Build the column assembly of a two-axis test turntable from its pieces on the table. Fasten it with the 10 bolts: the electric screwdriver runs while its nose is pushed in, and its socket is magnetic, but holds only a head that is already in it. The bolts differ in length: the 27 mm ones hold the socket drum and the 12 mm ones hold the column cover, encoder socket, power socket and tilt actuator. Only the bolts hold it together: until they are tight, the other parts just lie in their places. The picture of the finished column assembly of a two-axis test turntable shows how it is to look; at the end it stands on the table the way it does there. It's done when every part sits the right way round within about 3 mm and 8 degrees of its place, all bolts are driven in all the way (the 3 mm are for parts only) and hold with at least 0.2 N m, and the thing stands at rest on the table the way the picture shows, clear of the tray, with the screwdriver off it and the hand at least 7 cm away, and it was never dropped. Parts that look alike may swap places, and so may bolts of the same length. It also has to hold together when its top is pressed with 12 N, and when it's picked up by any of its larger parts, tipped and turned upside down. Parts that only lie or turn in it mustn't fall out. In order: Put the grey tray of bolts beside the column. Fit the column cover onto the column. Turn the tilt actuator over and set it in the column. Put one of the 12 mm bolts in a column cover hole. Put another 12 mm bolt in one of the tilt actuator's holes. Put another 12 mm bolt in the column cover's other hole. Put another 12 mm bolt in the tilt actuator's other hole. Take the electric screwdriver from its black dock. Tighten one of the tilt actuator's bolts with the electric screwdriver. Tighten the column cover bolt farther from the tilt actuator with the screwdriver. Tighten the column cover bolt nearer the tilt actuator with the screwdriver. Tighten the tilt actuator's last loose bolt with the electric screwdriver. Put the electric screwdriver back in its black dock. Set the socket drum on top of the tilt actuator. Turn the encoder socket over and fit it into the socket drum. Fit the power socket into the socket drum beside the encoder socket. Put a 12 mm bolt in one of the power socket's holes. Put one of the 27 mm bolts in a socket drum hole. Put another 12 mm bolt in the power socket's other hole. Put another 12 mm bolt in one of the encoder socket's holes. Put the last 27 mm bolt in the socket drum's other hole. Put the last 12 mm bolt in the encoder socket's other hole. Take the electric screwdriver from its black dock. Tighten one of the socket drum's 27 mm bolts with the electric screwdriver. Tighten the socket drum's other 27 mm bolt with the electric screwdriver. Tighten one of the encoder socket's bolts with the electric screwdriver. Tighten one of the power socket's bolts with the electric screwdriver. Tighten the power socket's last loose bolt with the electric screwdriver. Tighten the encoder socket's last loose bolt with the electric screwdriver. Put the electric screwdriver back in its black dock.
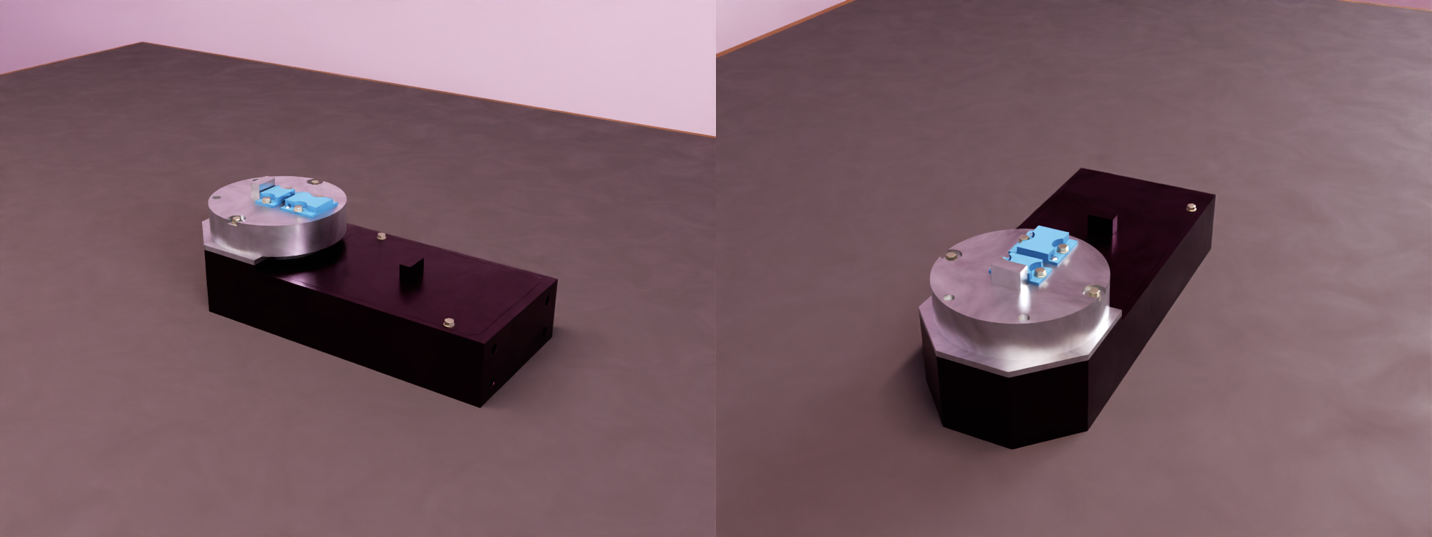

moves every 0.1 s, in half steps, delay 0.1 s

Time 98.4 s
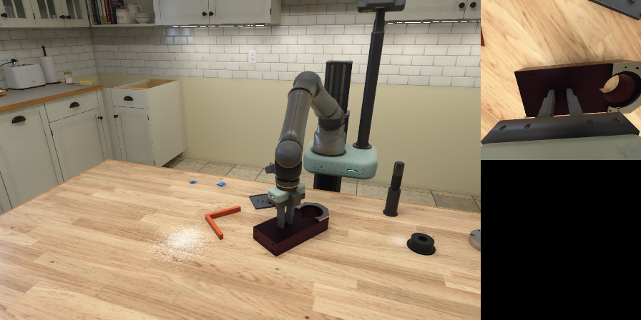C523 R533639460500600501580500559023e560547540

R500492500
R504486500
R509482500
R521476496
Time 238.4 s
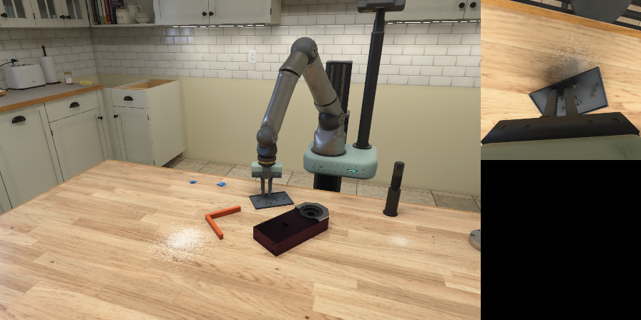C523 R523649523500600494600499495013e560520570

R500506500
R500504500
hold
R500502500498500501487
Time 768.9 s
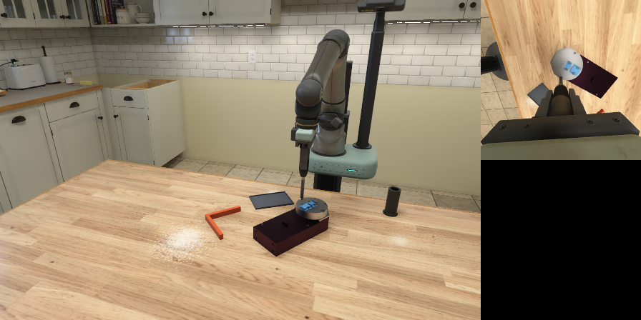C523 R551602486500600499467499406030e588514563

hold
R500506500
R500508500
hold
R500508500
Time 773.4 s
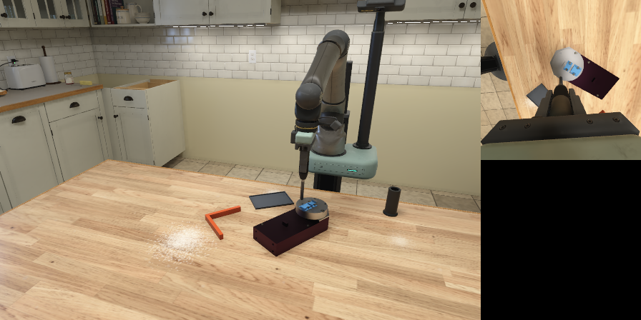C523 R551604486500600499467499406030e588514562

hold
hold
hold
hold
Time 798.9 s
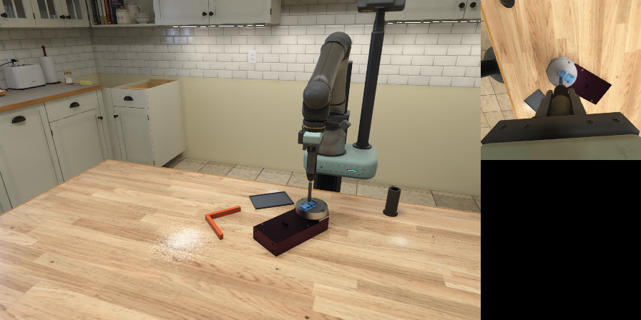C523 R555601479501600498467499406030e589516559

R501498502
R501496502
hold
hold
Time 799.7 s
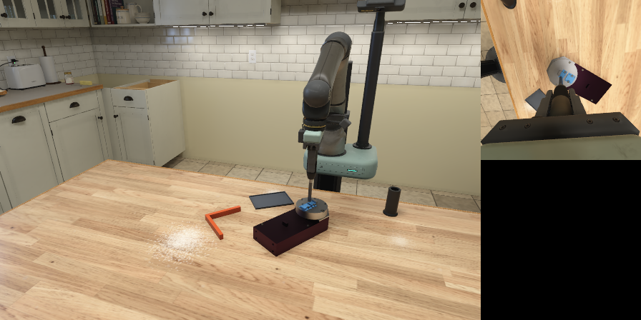C523 R555601479501600499467499406030e589516559

hold
hold
hold
hold
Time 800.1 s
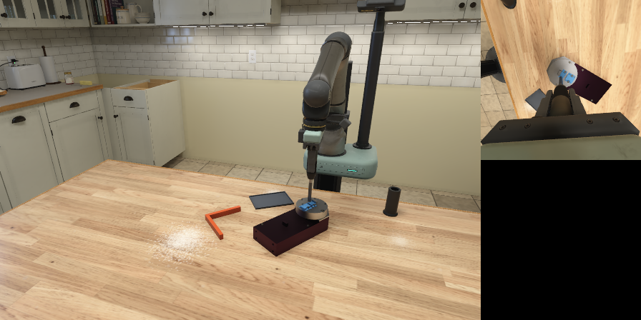C523 R555601479501600499467499406030e589516559

hold
hold
hold
hold
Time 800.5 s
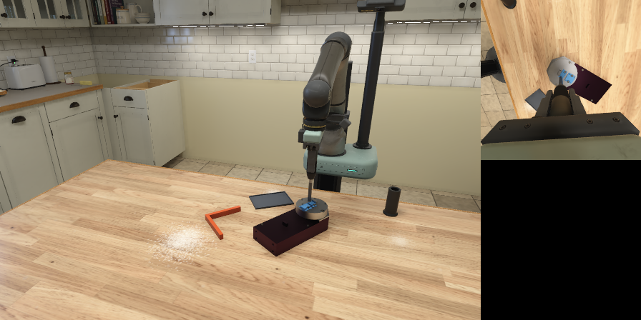C523 R555601479501600499467499406030e589516559

hold
hold
hold
hold
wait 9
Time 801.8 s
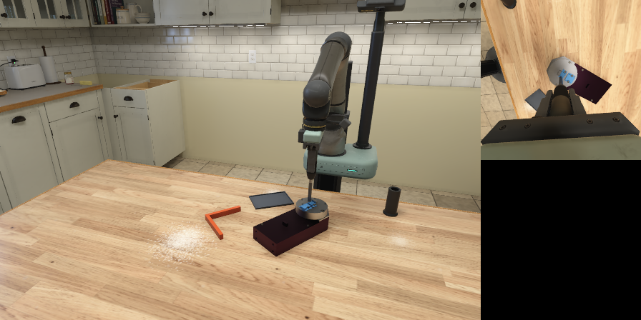C523 R555601479501600499467499406030e589516559

hold
hold
hold
hold
hold
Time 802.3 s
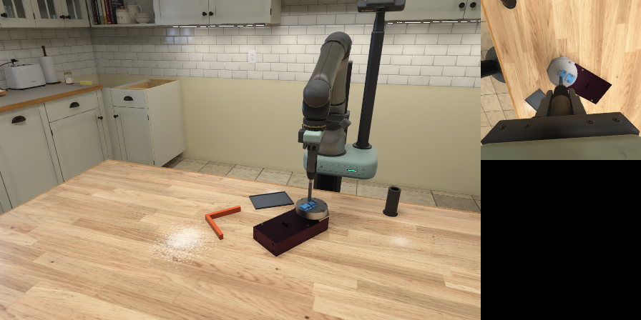C523 R555601479501600499467499406030e589516559

hold
R498500501
R498502501
R498504501
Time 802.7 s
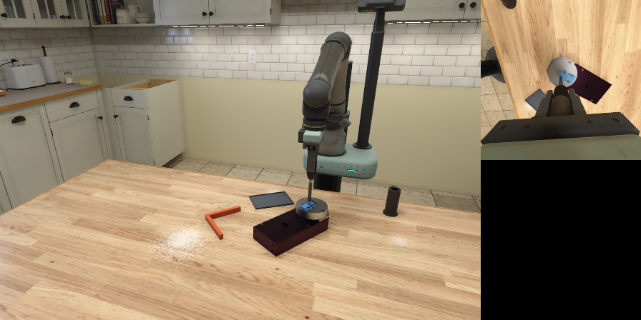C523 R555601479501600499467499406030e589516559

R498506501
R498508501
hold
hold
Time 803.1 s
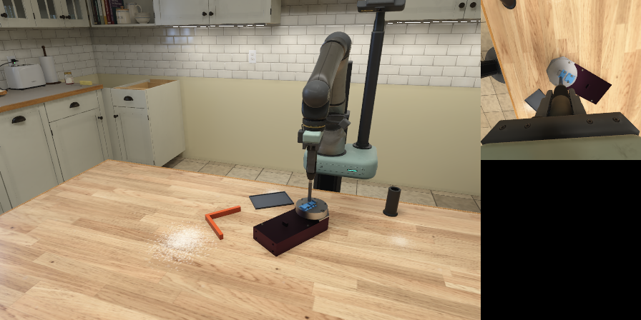C523 R555601479501600499467499406030e588516559

R498508501
R498510501
R498510501
R498512501
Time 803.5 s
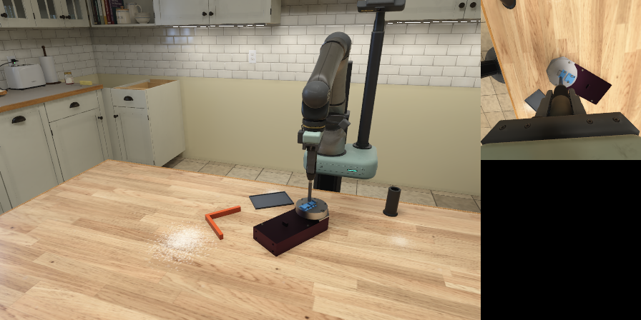C523 R555602479502600498467499406030e588516559

hold
R498512501
hold
hold
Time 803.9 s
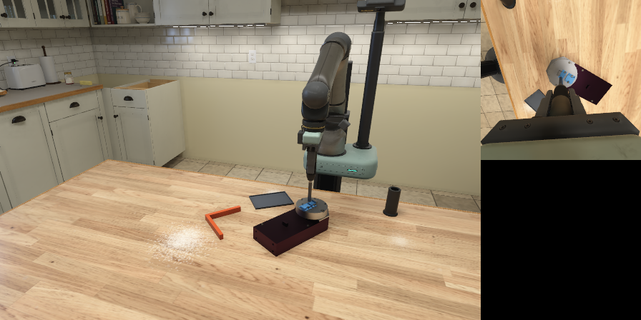C523 R555602479502600498467499406030e588516559

hold
R500512500
hold
hold
hold
R498514501
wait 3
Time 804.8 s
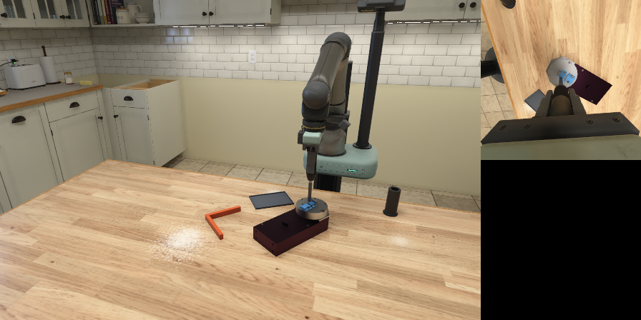C523 R555602479502600498467499406030e588516559

hold
hold
hold
hold
hold
hold
hold
R498516501
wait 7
R500518500
hold
hold
R499500498
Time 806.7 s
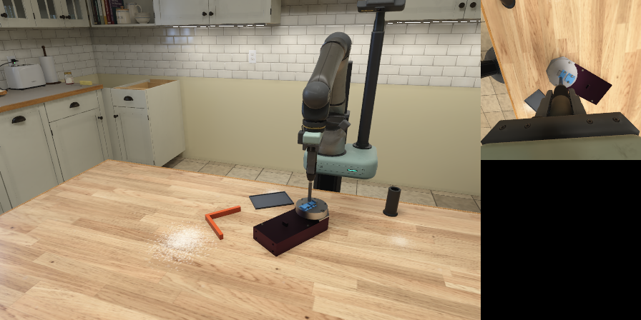C523 R555602479501600499467499406030e588516559

hold
hold
hold
hold
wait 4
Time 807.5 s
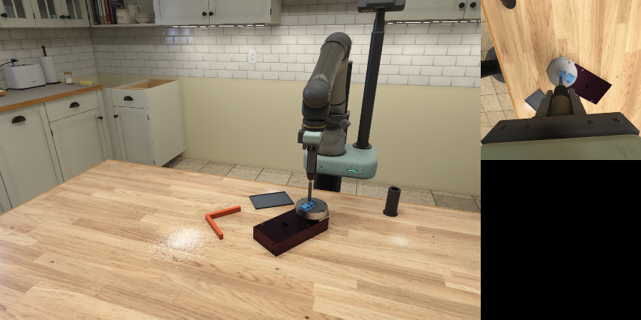C523 R555601479501600499467500406030e588516559

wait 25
R498504501
R496504502
R496502502
hold
hold
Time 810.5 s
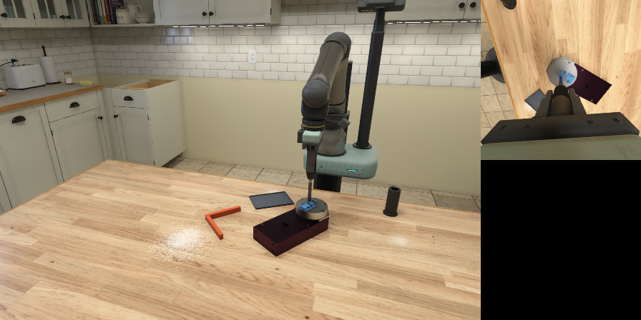C523 R555601479502600499467499406030e588516559

hold
hold
hold
hold
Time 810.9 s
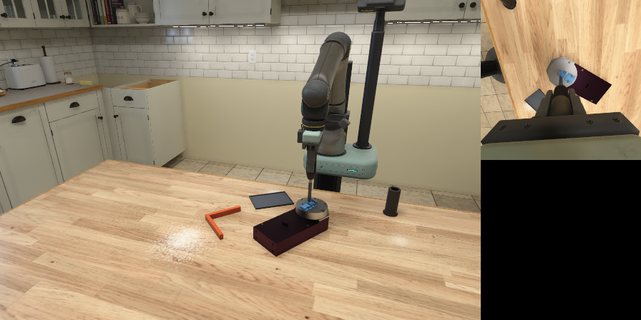C523 R555601479502600499467499406030e588516559

hold
hold
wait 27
R496506502
R496508502
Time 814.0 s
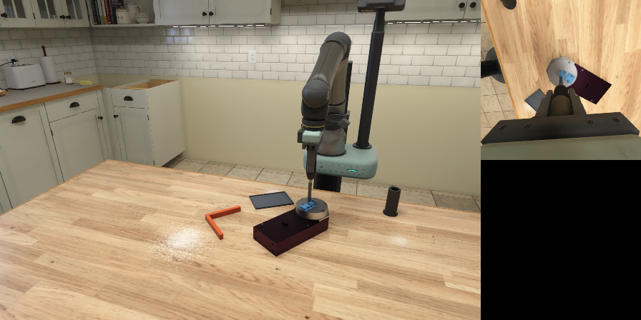C523 R555601479502600499467499406030e588516559

R497510504
hold
R496508502
R496510502
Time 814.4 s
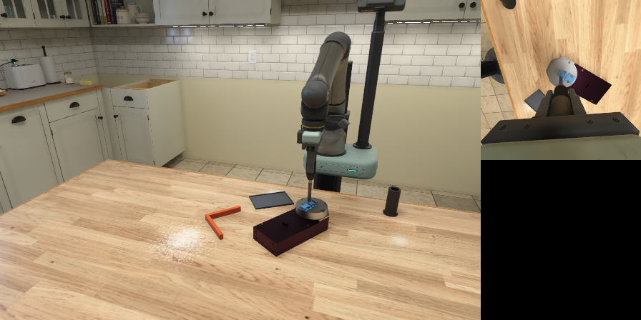C523 R555601479502600498467499406030e588516559

hold
R498510501
R498512501
R496514502
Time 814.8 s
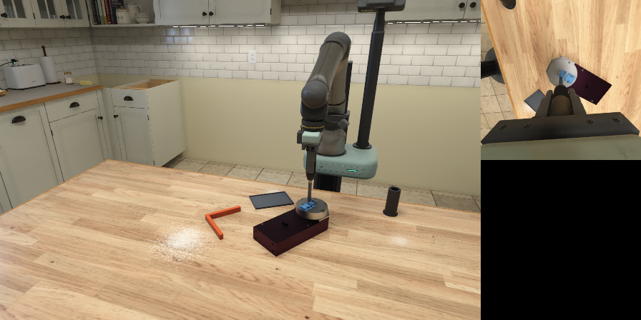C523 R555602479502600498467499406030e588516559

R496516502
hold
hold
hold
R496516502
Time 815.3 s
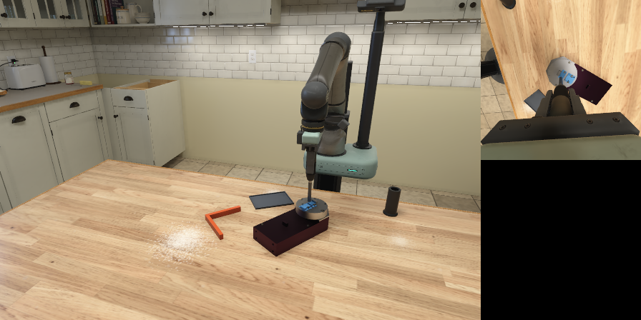C523 R555602479502600498467499406030e588516559

hold
hold
R496518502
hold
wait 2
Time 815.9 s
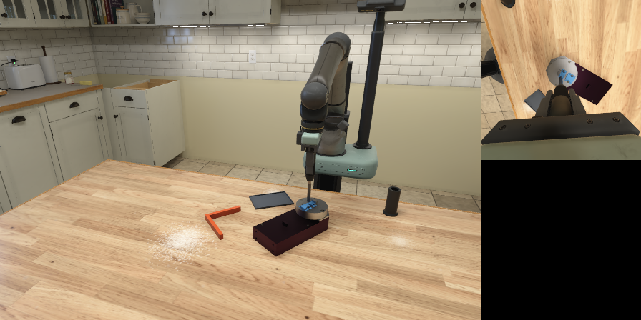C523 R555603479502600499467499406030e588516558

hold
R498514501
hold
hold
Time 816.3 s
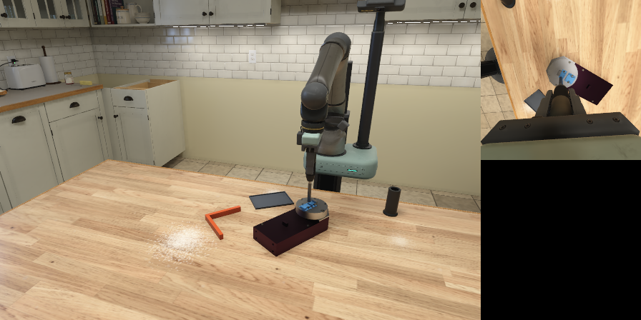C523 R555603479502600498467499406030e588516559

hold
hold
hold
hold
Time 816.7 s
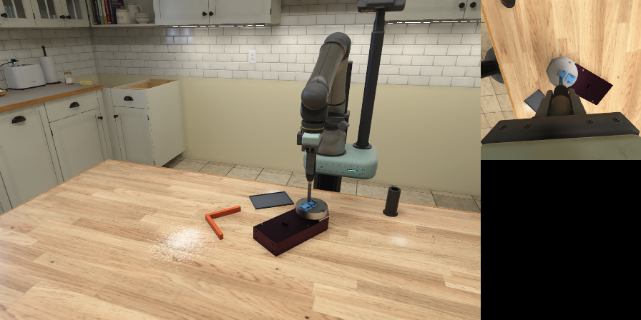C523 R555603479502600498467499406030e588516559

hold
R498514501
hold
hold
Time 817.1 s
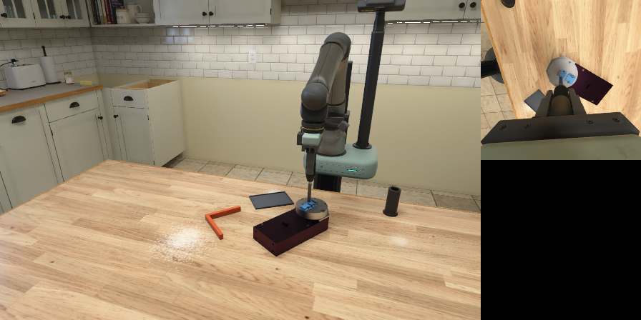C523 R555603479502600498467499406030e588516558

hold
hold
hold
hold
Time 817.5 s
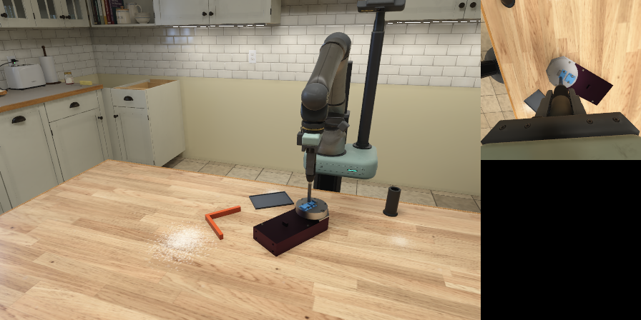C523 R555603479502600498467499406030e588516558

R498514501
hold
hold
hold
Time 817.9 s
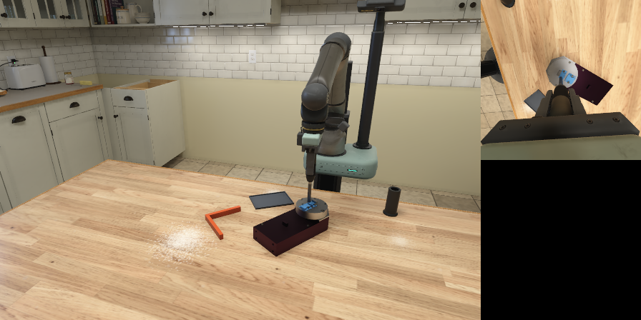C523 R555603479502600498467499406030e588516558

hold
R498514501
hold
hold
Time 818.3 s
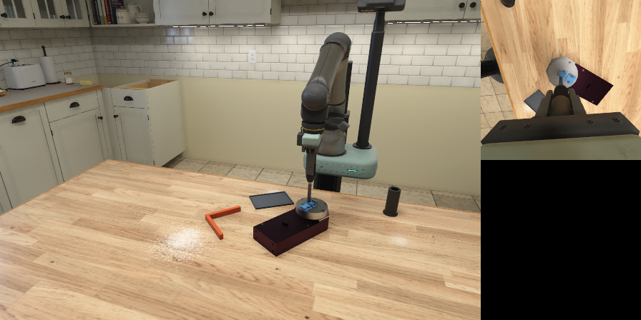C523 R555603479502600498467499406030e588516558

hold
hold
hold
hold
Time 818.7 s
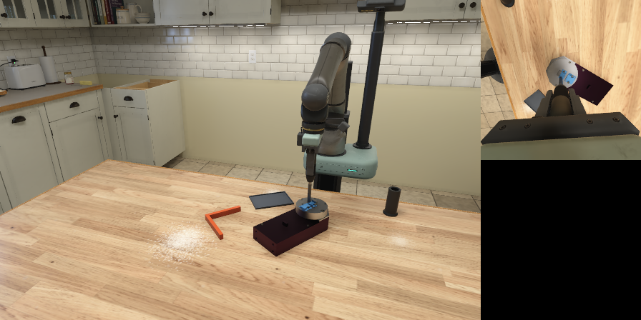C523 R555603479502600498467499406030e588516558

hold
hold
hold
hold
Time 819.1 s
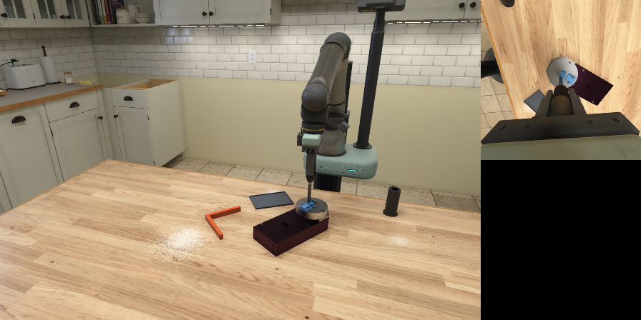C523 R555604479502600498467499406030e588516558

hold
R498512501
hold
hold
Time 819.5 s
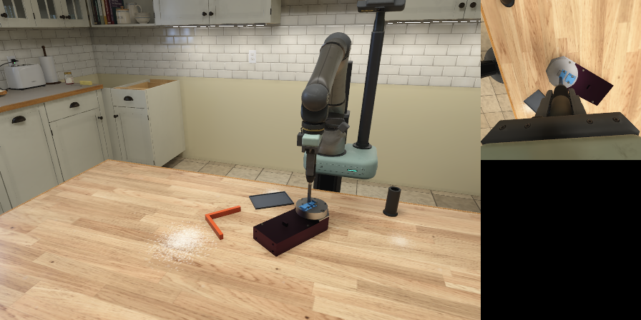C523 R555604479502600498467499406030e588516558

hold
R498512501
hold
hold
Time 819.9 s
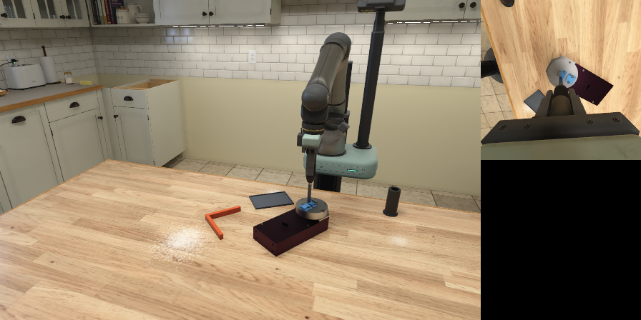C523 R555604479502600498467499405030e588516558

hold
hold
hold
hold
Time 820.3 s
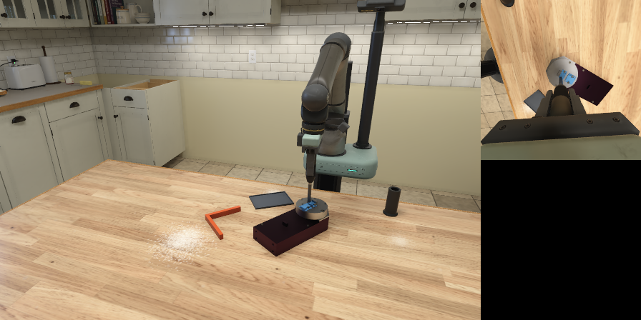C523 R555604479502600498467499406030e588516558

hold
hold
hold
hold
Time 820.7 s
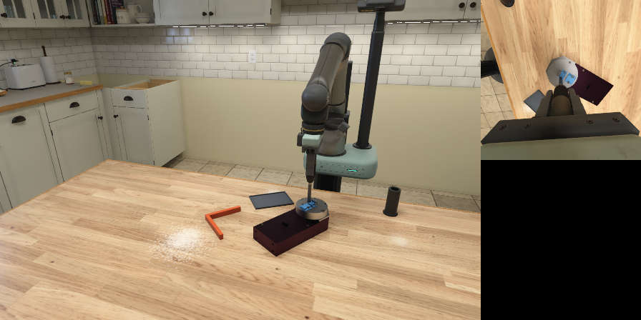C523 R555604479502600498467499406030e588516558

hold
hold
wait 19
R496510502
R496506502
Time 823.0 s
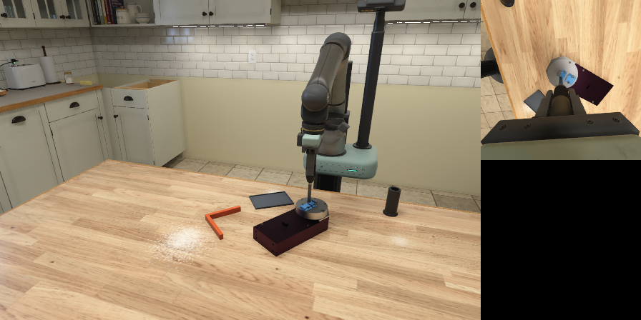C523 R555604479502600498467499406030e588516558

R498504501
R498502501
R498504501
R498508501
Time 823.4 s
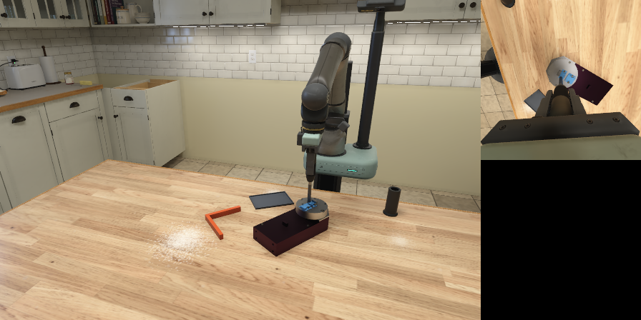C523 R555603479502600498467499406030e588516558

R498512501
R498514501
hold
R496512502
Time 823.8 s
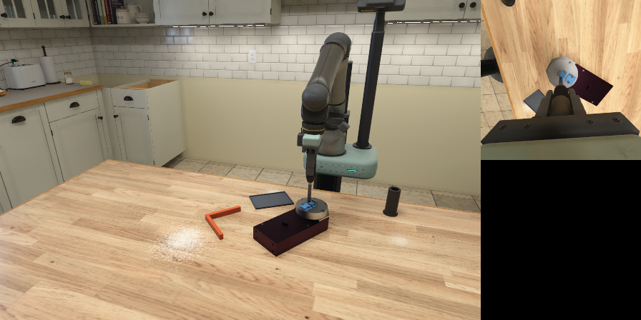C523 R555604479501600499468499405030e588516558

hold
R497512499
hold
R498512501
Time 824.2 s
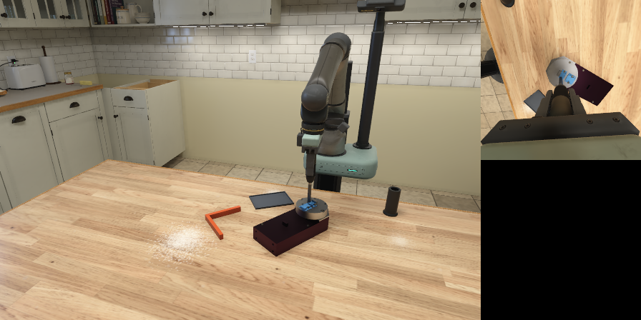C523 R555604479502600499467500406030e588516558

hold
hold
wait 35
R498510501
R498508501
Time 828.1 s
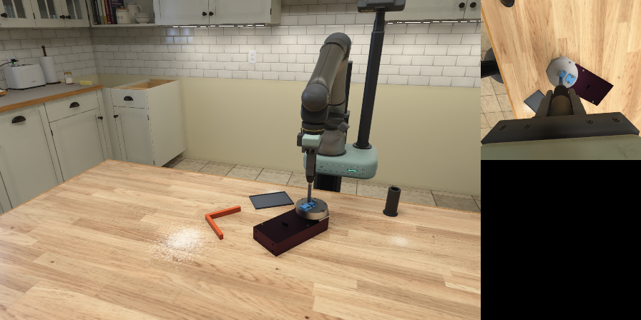C523 R555604479502600499467499406030e588516558

R498502501
R498498501
R498492501
R497486499
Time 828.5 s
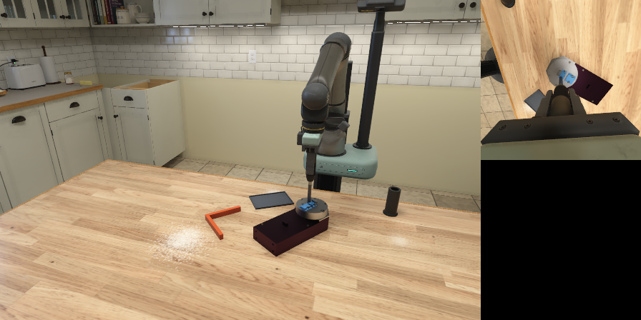C523 R555602479502600499467499406030e588516559

R491480496
R483480493502500504500
R477486489
R476492488
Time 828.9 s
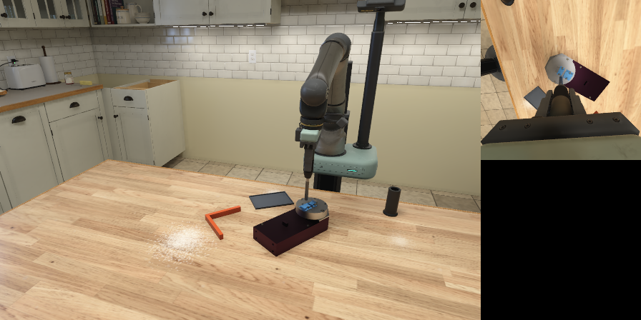C523 R551599478500600500467500406030e587517557

R478498487
R484502490499500503500
R491502496
R497502499
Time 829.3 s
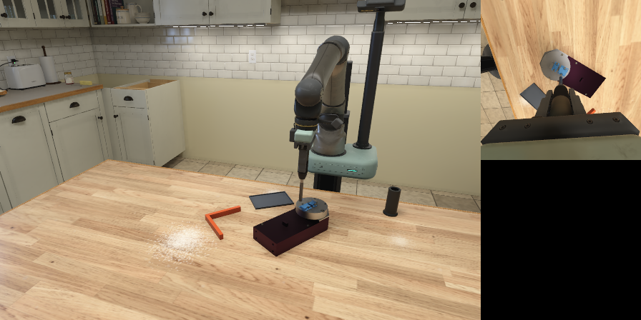C523 R548599476499600500467499406030e586519555

hold
hold
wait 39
R503500501
R506502499
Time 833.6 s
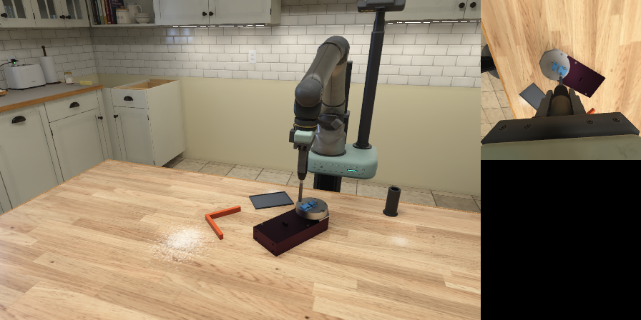C523 R548600476499600500467499406030e586519555

R509504495
R509504495
R505502497
hold
